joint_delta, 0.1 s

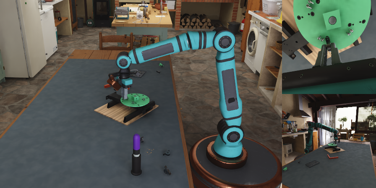R joints -4 8 100 0 73 -33, 723 48 113, 0 1 -100, -61 79 1, 12. Base. Camera 526 1553 846, 6 -90 -43, -100 -7 1

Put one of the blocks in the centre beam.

R500503505500492500495
